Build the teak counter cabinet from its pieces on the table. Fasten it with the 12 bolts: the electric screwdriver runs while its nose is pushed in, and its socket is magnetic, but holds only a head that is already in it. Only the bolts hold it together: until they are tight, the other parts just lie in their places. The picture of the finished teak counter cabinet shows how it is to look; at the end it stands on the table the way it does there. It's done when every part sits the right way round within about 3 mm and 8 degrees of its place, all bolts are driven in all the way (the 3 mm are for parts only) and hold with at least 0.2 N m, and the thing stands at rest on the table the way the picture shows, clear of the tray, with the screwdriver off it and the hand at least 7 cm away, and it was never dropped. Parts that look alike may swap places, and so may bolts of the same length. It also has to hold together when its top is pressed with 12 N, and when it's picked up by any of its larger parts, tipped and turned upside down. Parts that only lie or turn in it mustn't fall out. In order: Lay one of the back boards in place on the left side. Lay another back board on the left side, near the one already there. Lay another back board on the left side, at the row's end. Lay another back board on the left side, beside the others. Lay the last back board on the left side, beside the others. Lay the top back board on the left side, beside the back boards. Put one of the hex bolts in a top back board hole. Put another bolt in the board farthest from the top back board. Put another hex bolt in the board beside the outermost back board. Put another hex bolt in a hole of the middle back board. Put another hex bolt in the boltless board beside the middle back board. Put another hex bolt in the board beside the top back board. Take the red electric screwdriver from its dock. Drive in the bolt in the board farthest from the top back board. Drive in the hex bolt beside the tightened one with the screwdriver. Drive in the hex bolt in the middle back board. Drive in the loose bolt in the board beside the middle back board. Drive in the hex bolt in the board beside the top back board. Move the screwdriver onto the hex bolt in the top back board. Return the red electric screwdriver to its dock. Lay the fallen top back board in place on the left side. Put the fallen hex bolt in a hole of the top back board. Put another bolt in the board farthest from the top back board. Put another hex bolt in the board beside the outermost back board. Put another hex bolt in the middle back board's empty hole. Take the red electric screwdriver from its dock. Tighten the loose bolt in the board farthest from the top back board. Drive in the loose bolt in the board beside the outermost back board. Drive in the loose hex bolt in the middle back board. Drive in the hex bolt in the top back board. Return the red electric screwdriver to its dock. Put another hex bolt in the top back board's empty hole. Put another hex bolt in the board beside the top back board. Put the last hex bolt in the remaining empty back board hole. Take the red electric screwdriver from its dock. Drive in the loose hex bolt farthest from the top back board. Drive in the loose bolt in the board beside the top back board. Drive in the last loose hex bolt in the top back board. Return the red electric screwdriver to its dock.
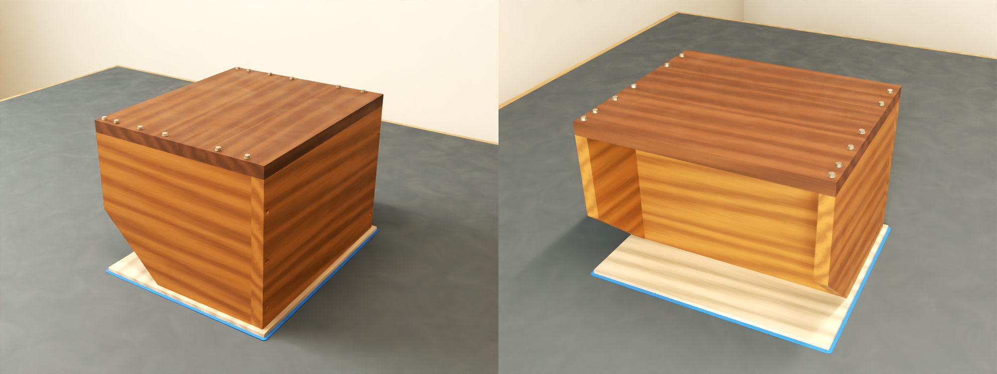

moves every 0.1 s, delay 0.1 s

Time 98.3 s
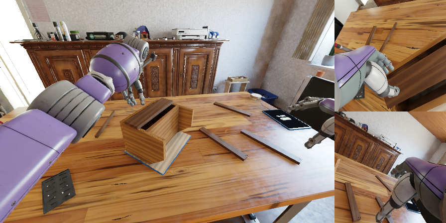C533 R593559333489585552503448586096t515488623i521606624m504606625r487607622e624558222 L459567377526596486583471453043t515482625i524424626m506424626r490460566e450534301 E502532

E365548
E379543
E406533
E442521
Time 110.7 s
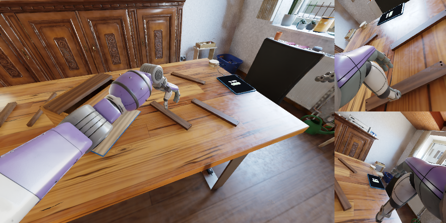C543 R607555320497585553516448584096t515488623i521606624m504606625r487607622e622554206 L505611381500600498433499426061t515491625i524415626m506415626r490460566e450566301 E511543

L496506499501501500500
hold
hold
hold
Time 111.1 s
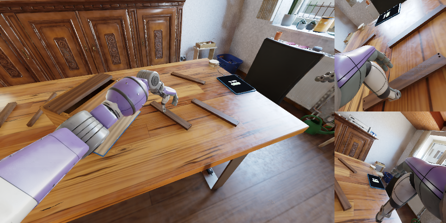C543 R607555320497585553516448584096t515488623i521606624m504606625r487607622e622554206 L503614380501600501431501428061t515491625i524415626m506415626r490460566e448569300 E511543

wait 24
L500501500
L500504500
L500508500
L499513501
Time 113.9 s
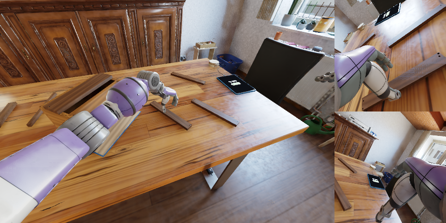C543 R607555320497585553516448584096t515488623i521606624m504606625r487607622e622554206 L503615380501600500431501428061t515491625i524415626m506415626r490460566e448569300 E511543

L499516501
L499518501
L500516501
L500513501
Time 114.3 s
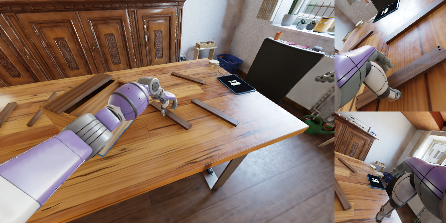C543 R607555320497585553516448584096t515488623i521606624m504606625r487607622e622554206 L503622381500600500431500428061t515491625i524415626m506415626r490460566e450570299 E511543

L500510500
L500507500
L500504500
L500502500
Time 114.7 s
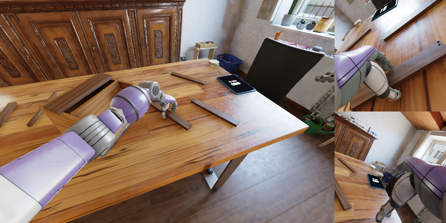C543 R607555320497585553516448584096t515488623i521606624m504606625r487607622e622554206 L503626381501600500431501428061t515491625i524415626m506415626r490460566e452571299 E511543

L500501500
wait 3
Lt500498500i500499500m500501500
Lt500494500i500503500m500505500
hold
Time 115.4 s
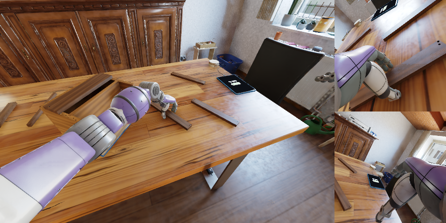C543 R607555320497585553516448584096t515488623i521606624m504606625r487607622e622554206 L503627381501600500431501428060t515490625i524415626m506416626r490460566e452571299 E511543

Lm500505500
Lt500496500i500504500m500506500
Li500504500
Lt500496500i500505500m500506500
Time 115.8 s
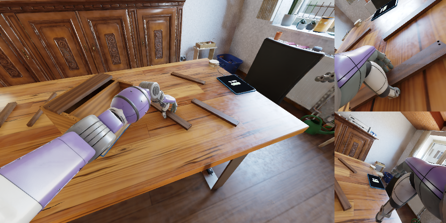C543 R607555320497585553516448584096t515488623i521606624m504606625r487607622e622554206 L503627381501600500431501428048t515484625i524419626m506423626r490460566e452571299 E511543

Lt500496500i500506500m500506500
Lt500496500i500506500m500506500
Lt500496500i500507500m500501500
Lt500496500i500507500
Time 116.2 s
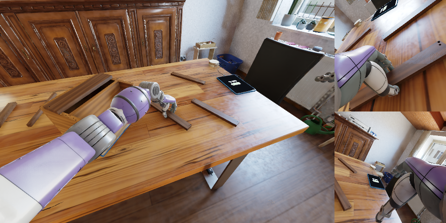C543 R607555320497585553516448584096t515488623i521606624m504606625r487607622e622554206 L503627381501600500431501428037t515480625i523427626m506429626r490460566e452571299 E511543

Lt500495500i500507500
Lt500497499i500503499m500503499
Lt501483496i499510497m500510497r500500498
Lt503469490i498516495m500516494r500500497
Lt504462486i498520494m500518493r500500497
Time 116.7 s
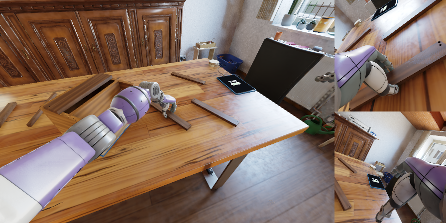C543 R607555320497585553516448584096t515488623i521606624m504606625r487607622e622554206 L503627381501600500431501428033t515478624i524431626m506430625r490460565e452571299 E511543

Lr500500497
Lt504462485i497521493m499518493r500500497
Lr500500497
Lr500500497
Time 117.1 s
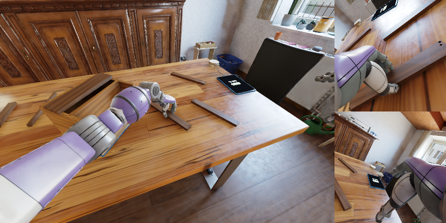C543 R607555320497585553516448584096t515488623i521606624m504606625r487607622e622554206 L503627381501600500431501428030t516477624i524431626m507431625r490460561e452571299 E511543

Lr500499497
hold
Lt504463485r500499498
Lr500499499
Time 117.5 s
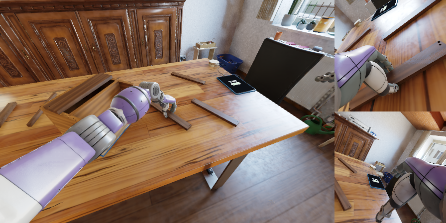C543 R607555320497585553516448584096t515488623i521606624m504606625r487607622e622554206 L503627381501600500431501428030t515476624i523431626m506431625r490459557e452571299 E511543

Ri501500500r500493501 Lr500499499
Ri502500500m501500500r500467498 Lr500499499
Ri502500500m502500500r502439474
Rr502446453
Rr504471450 Lr500499500
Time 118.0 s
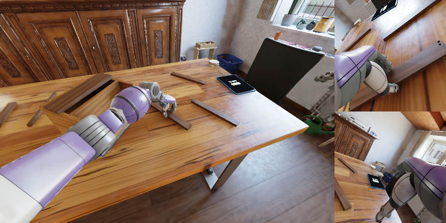C543 R607555320497585553516448584096t515488623i523605624m505606625r486570617e622554206 L503627381501600500431501428030t515476624i523431626m506431625r490457556e452571299 E511543

Rr502493473
Rr500498492
Rr500500496
hold
